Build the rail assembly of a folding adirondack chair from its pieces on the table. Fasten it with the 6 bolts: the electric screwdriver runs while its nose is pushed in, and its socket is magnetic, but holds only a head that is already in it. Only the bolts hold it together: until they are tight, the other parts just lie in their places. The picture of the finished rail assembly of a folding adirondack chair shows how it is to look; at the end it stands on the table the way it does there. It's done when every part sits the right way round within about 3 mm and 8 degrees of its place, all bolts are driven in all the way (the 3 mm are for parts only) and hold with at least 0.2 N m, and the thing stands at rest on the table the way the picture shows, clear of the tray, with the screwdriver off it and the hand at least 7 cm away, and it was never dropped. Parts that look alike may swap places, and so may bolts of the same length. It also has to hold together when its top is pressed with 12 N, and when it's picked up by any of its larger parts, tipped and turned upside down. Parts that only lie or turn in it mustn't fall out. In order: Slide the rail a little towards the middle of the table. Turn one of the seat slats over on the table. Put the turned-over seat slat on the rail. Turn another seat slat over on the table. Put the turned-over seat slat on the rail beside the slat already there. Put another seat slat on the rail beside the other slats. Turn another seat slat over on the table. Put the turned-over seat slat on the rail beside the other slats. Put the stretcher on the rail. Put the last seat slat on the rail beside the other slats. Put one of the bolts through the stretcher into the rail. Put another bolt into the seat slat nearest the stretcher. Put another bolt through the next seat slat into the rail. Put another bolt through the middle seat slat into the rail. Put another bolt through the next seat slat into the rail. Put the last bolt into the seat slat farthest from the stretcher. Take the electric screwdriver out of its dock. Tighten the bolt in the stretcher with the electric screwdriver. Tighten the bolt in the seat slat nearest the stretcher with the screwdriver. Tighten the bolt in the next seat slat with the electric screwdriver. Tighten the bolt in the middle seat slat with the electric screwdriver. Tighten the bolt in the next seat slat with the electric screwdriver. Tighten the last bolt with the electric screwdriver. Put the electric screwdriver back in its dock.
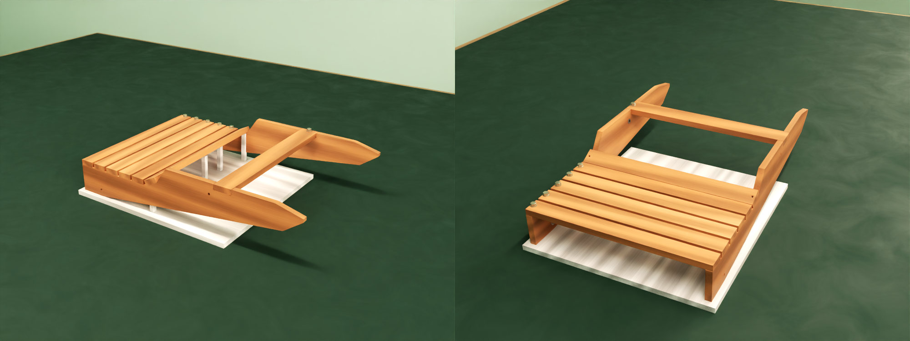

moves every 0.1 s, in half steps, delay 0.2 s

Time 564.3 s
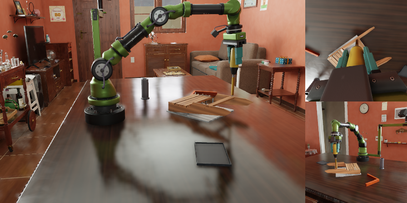C515 R592537555512599504536500407037e508487544

hold
hold
hold
hold
R503498500
hold
R503500500
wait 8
R501502501
R501504501
R501506501
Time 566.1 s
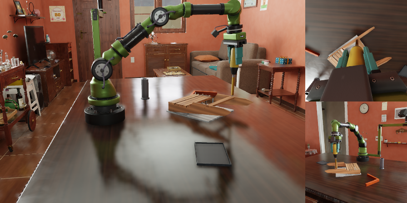C515 R592537555512599504536500407037e508488544

R503506500
hold
hold
R501504501
hold
R501500501
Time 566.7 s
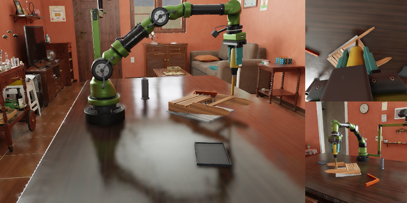C515 R592537556512599504536500407037e508488544

R501498501
hold
R501498501
hold
hold
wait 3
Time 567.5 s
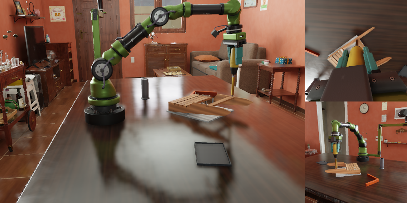C515 R592537556512599504536500407037e508488544

hold
hold
R501500499
hold
hold
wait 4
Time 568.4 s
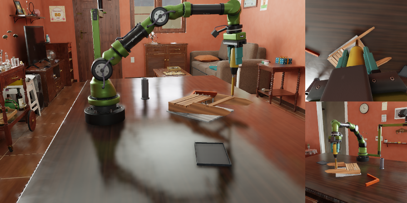C515 R592537555512599505536500407037e508488544

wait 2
R501502501
R501504501
R501506501
R501508501
R501508501
hold
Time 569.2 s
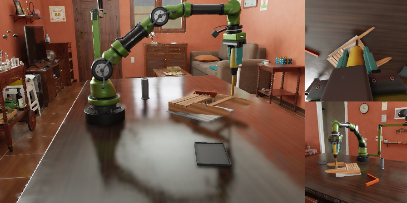C515 R592537556512599504536500407037e508487544

hold
R501504499
R500502500
R500498500
R501496501
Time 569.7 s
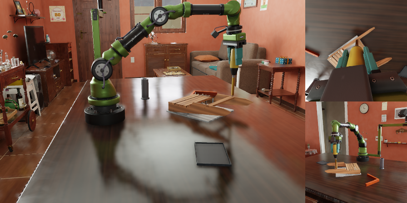C515 R592538556512599505536500407037e508487544

hold
R500496500
hold
hold
hold
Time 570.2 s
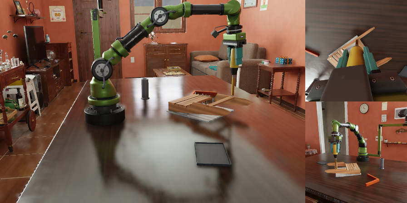C515 R592537556512599505536500407037e508487544

hold
hold
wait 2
R499500499
hold
hold
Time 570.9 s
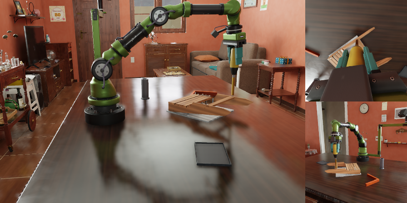C515 R592537556512599505536500407037e507487544

hold
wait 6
R501498501
R503500503
R500500503
hold
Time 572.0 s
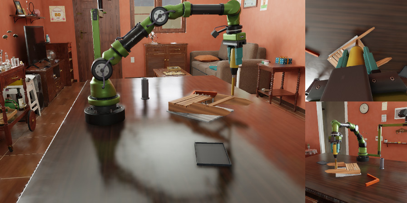C515 R592537556512599504536500407037e508488544

R497500500
hold
R499500499
R500500497
R502500496
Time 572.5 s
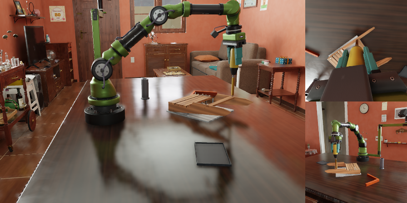C515 R592537556513599505536500407037e507487544

R503500497
R504500499
R504500502
R503500503
R500500503
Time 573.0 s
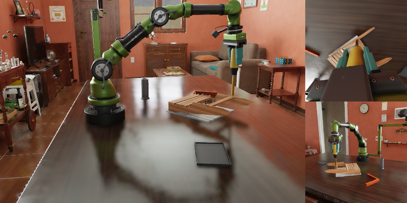C515 R592537555512599505536500407037e508488544

R498500504
R497500503
R497500500
R497500497
R499500496
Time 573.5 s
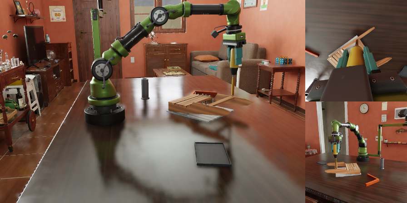C515 R592537556513599504536499407037e507487544

R500498494
R502498496
R504498499
hold
R503498500
